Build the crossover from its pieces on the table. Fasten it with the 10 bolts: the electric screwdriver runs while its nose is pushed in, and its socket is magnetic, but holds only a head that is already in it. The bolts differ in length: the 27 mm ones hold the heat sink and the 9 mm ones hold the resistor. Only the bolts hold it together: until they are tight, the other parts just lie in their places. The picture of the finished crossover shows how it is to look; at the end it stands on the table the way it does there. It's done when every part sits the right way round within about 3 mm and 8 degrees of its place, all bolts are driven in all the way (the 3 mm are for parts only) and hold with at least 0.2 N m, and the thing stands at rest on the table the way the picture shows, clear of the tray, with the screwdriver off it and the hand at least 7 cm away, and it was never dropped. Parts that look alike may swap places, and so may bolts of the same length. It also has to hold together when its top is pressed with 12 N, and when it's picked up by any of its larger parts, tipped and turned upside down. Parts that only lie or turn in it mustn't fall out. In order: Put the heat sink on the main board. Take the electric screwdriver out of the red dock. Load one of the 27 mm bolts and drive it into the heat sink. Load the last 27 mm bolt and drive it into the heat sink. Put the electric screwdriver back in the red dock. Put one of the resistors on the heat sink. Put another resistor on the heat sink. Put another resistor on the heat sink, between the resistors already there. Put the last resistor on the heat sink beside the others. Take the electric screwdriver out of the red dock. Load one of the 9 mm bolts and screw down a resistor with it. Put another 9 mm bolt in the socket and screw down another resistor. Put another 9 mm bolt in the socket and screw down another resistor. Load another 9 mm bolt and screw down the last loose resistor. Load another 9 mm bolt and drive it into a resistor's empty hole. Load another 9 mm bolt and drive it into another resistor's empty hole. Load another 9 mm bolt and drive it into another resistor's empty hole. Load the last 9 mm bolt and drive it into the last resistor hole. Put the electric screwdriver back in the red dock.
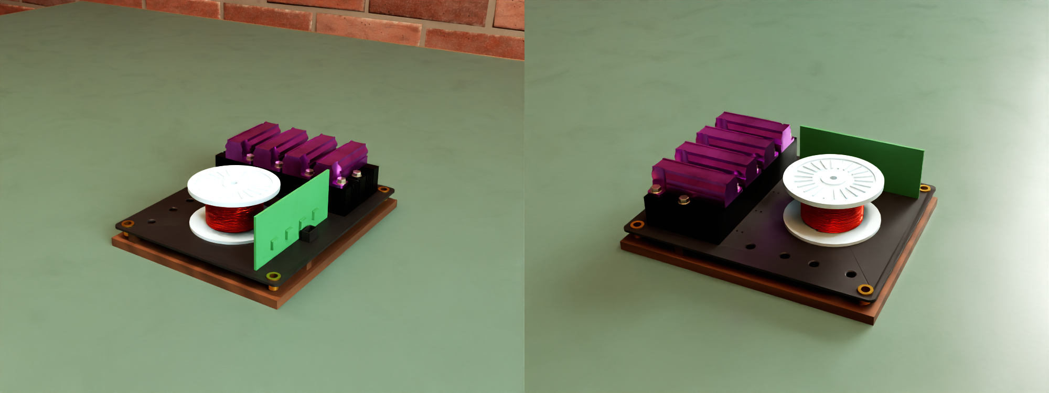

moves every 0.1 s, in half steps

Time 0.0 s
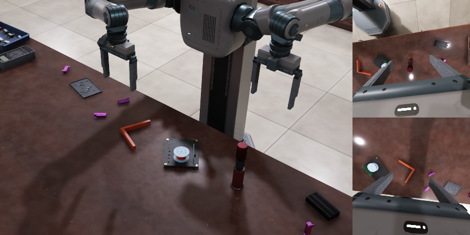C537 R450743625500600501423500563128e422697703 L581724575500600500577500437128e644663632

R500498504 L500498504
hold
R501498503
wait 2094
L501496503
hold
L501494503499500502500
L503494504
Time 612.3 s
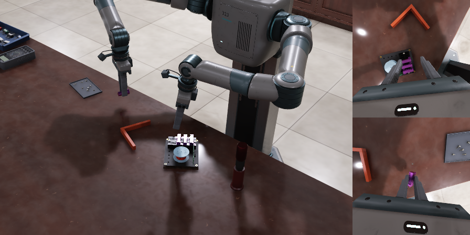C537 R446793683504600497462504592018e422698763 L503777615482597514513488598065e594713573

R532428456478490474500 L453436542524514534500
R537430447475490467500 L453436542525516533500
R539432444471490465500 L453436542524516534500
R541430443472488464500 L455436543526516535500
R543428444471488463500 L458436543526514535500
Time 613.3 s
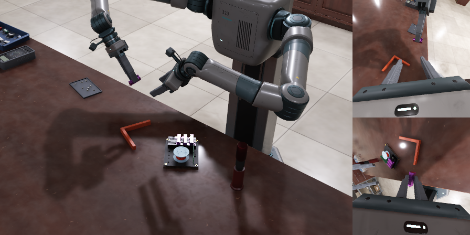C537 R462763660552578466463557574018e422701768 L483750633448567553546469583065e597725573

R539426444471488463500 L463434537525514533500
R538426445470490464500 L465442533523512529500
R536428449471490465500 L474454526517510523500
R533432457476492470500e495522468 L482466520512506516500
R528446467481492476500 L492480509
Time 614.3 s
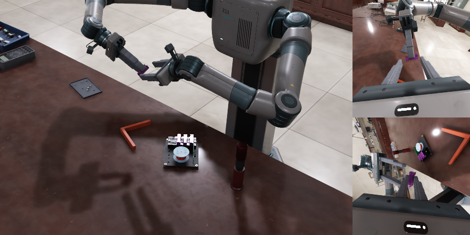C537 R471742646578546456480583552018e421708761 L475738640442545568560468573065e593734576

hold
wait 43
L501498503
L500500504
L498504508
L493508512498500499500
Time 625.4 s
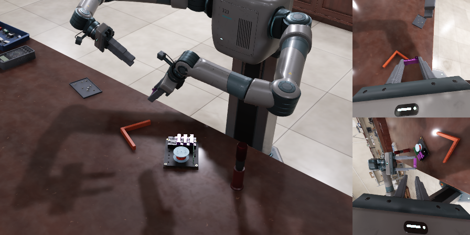C537 R460736653578545457481583552026e422707766 L481761632455579542535472590050e591721574

L545554449474484465500
L546554448474484465500
L546554448473484466500
L546554448473484466500
L545554449475484467500
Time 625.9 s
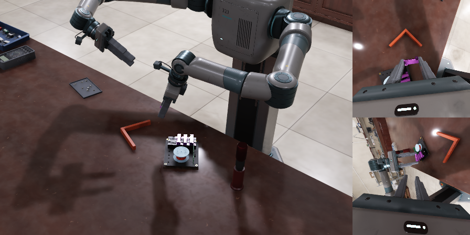C537 R460736653578546457481583552026e422707766 L490773620474594521518483597050e588713574

L544554451475484467500
L544552451475484467500e465480513
L539550455477486471500
L535548462481488476500
L525550475487492483500
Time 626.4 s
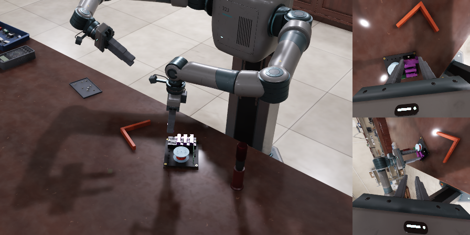C537 R460736653578545457481583552026e422706766 L498784611494600504505496600050e582710576

L516550484491494488500
L507546492
L505542496
L504532497
L503522499
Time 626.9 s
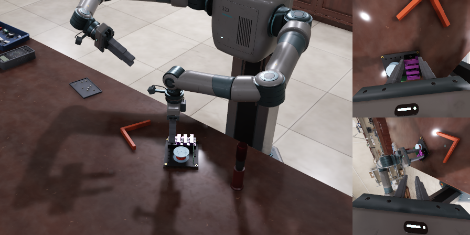C537 R460736653578546457481583552026e422706766 L500794609498600501503499600050e580714578

L503510499
L502504501
hold
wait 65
L503500499
L503504499
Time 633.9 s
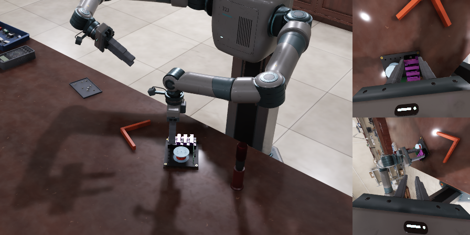C537 R460736653578546457481583552026e422706766 L500795609498600501503499600050e580715578

L503506499
L504508500499500502500
L504508500
L504506500
L503504499
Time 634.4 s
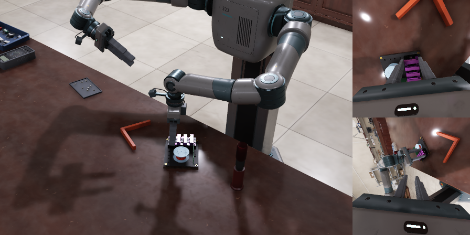C537 R460736653578546457481583552026e422706766 L500797609497600500503500600050e580717578

L502502501
hold
hold
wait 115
L502500501500500500514
L502500501500500500507
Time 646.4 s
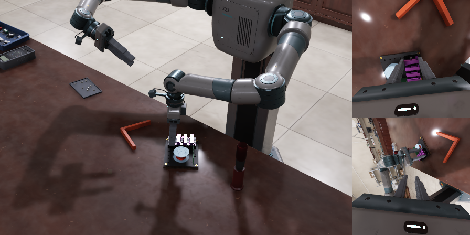C537 R460736653578546457481583552026e422706766 L500797609497600500503500600055e580717578

hold
hold
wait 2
L503496499
L503490499
L503480499
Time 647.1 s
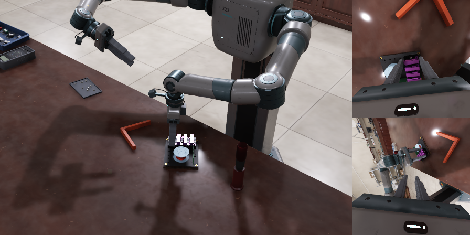C537 R460736653578546457481583552026e422706766 L500797609497600500503500600057e580717578

L504462500
L504444500
L503422499
L504406497
L510398494
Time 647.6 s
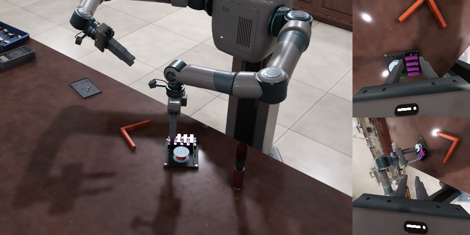C537 R460736653578545457481583552026e422706766 L500785609497600500503500600057e581710577

L520398486500500500505
L538412469
L558428450
L578444431501500498500
L591456420
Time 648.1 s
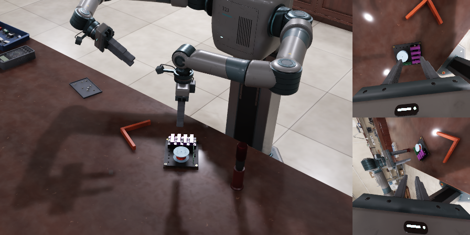C537 R460736653578545457481583552026e422706766 L508767601497600500503500600062e591700573

L595464416e601480479
L598468415499500497500
L598466415
L597464417
L595466416
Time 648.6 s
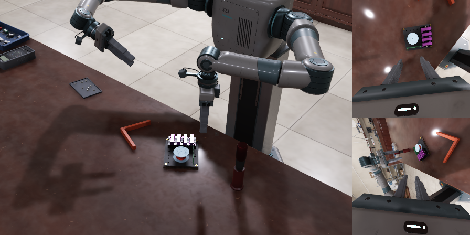C537 R460736653578545456481583552026e422706766 L529760583498600500503500600062e614696570

L596470414499500497500
L596470412e586490502
L595470413
L590472418
L582480427
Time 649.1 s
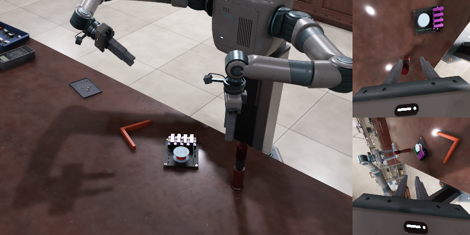C537 R460736653578546457481583552026e422706766 L549753565499600500503500600062e634695571

L565494445
R502498501 L547506462499500497500
L527514481
L512516491
hold
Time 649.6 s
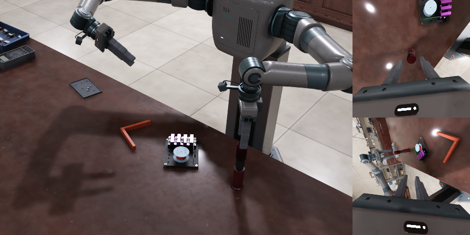C537 R460736652578546457481583552026e422706766 L558754556500600500503500600062e642696572

L502504501
hold
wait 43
L502500501
L503508502
L503518504
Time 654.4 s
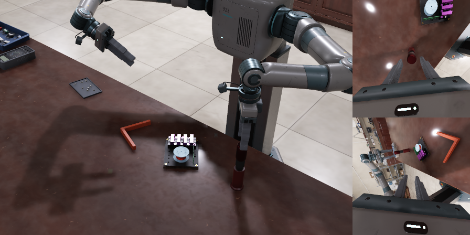C537 R460736652578546457481583552026e422706766 L558756556500600500503500600062e642697572

L504536505
L504550505
L505562503
L503564502e501524498
L503560504
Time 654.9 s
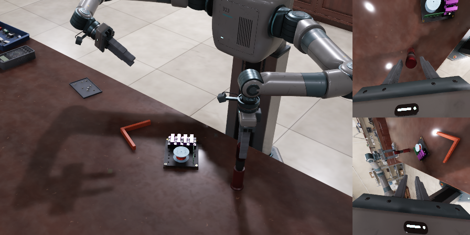C537 R460736652578546457481583552026e422706766 L559766557500600500503500600062e643702571

L501550503
L501536503
L502522501
hold
hold
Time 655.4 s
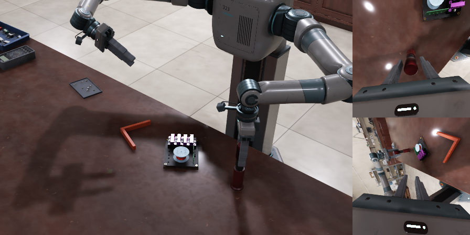C537 R460736652578546457481583552026e422705766 L559774557500600500503500600062e643704571

hold
L501498503500500500460
L501498503500500500460
L501498503500500500460
L502500505502500501490
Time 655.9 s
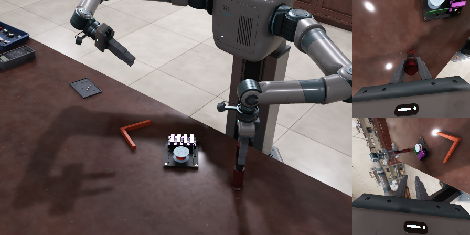C537 R460736652578546457481583552026e422705766 L559774557500600499503501600038e643704571

L502500505502500501490
L502500505502500501490
hold
hold
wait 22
R501500503502500501492 L500496504
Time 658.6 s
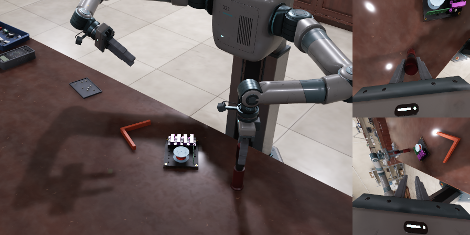C537 R460736652578546457481583552026e422705766 L559774557499600499503501600038e643704571

R497504505503504502500 L501490503
R489510512508510502500 L501476503
R478518519512518502500 L502456505
R470526529518526501500 L500438504
R462534536524532502500 L501424503
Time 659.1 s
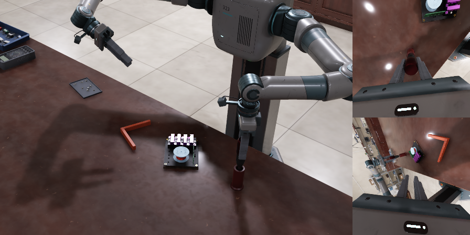C537 R456740656572550452486578561018e422704771 L559767557499600500503500600038e643703571

R455538539526536503500 L500418500
R452542540528538504500 L500416500
R452544540528538504500 L500418500
R453544538528538504500 L495420504
R453542538528538504500 L488428514
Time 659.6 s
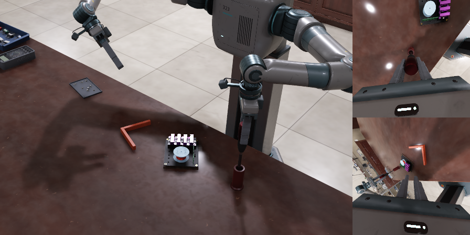C537 R446749663556562446504564577018e425703783 L558750557499600500503500600038e642696572

R453542538528538504500e511488534 L472438530e464466498
R454542541529538505500 L453456551
R453540542529538505500 L434472573
R454542545529538505500 L420484588
R453544547528538504500 L411490597
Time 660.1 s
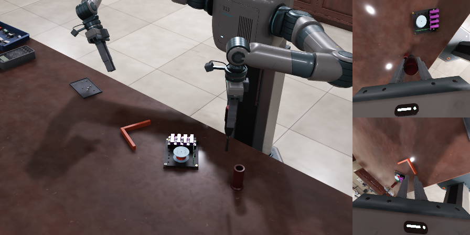C537 R435759672539575447526546585018e428701791 L546743570500600500503500600038e632690571

R453544547528538504500 L409492600
R451540546528538504500 L410492599e398482502
R454538545528538504500 L411492597
R455538543529538505500 L411492597
R456538546529536505500 L409492596
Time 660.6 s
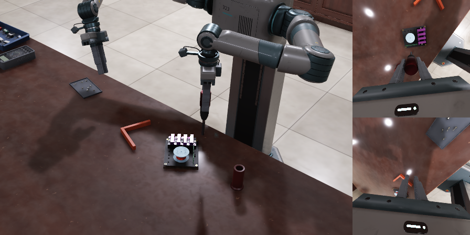C537 R425768682522586455548530582018e430701795 L525742591500600500503500600038e610687571

R455540548529538505500 L409492596
R455540548528538504500 L409490596
R456540549528538504500 L411490597
R458538550529538505500 L413490598e387482542
R458536550529538505500 L413490598
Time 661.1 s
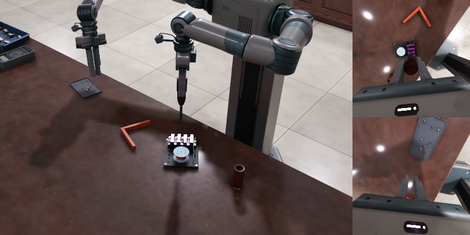C537 R415777692509595470570515570018e430701795 L505741611500600500503500600038e586684577

R458536550529538505500e491494479 L419490595
R456536549529538505500 L426490587
R457536547529536505500 L441494572
R457538547529538505500 L455498551
R457536547528538504500 L473498531
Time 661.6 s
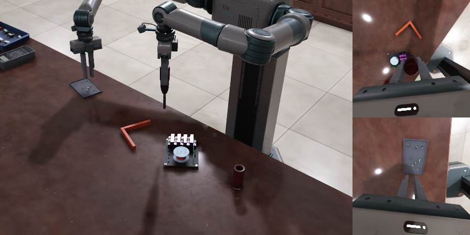C537 R405786702501599489586505550018e428701791 L491740627500600500503500600038e567681587

R459536548528538504500 L488496514
R459536548527536506500
R462536547527536506500e487498458 L502496501500500500500
R465538542525532505500 L503496502
R471540534520526505500
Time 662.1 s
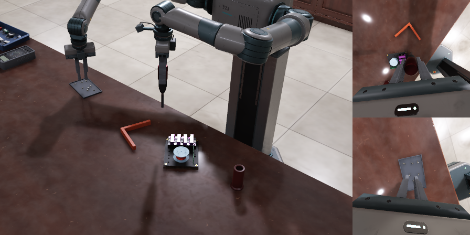C537 R396794712498600509597500526018e426701784 L490740628500600500503500600038e565681588

R482542524514516503500
R494540515508510502500
R501534507
R503524504
R502514501
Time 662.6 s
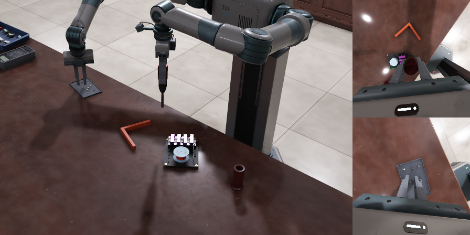C537 R394802715498599514598499520018e424703780 L490740628500600500503500600038e565681588

R502506501
hold
hold
hold
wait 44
R503496499500500500493
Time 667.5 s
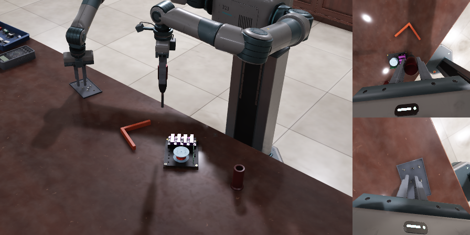C537 R394803715498599514598500520018e424704779 L490740628500600500503500600038e565681588

hold
R503498499
R504500500500498500500
hold
R504502500
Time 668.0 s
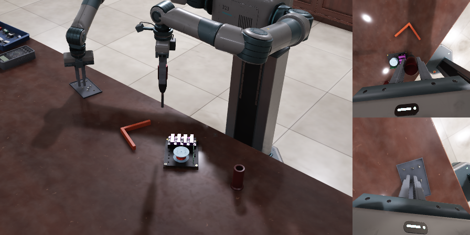C537 R394803714498599514598499521011e424704779 L490740628500600500503500600038e565681588

R503506499
R503510499
R502512501
R503508502
R503504502
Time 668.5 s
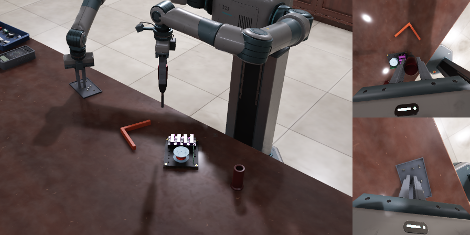C537 R394806715498599514598499521011e424704779 L490740628500600500503500600038e565681588

hold
hold
R503498499500498500489
hold
hold
hold
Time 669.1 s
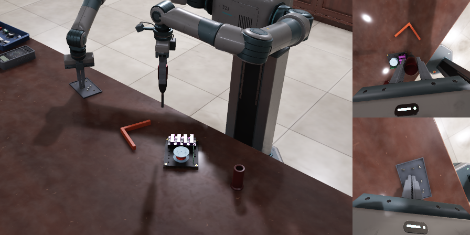C537 R394806714498599514598499522001e424705779 L490740628500600500503500600038e565681588

hold
hold
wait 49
R503496502
R503490502
R504480500
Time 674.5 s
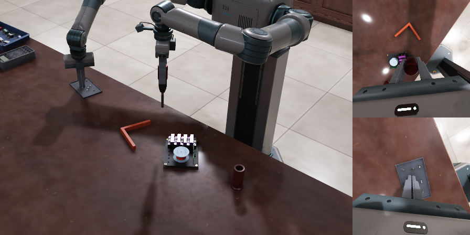C537 R394805715498599514598499522001e424705779 L490740628500600500503500600038e565681588

R504466497
R509456492496500500500
R522454481490498497500
R541456464481496494500
R562466443472494489500e507492520
